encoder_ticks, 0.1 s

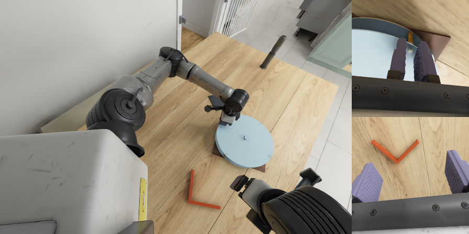R joints 85 14 -77 122 82 -99 67, 362 38 274, 13 11 -98, 64 -77 0, 94. L joints 44 66 -61 111 -111 84 19, 434 371 65, -1 0 -100, 40 92 0, 16. Torso joints 543. Base. Camera 165 66 675, 4 49 -87, 100 -8 0
3011,2202,1169,3441,2983,927,2807,94,2553,2796,1354,3314,785,3001,2261,16,543,0,0,2048

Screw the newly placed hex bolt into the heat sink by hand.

3010,2202,1169,3441,2983,927,2807,94,2529,2791,1386,3313,780,3012,2579,15,543,0,0,2048
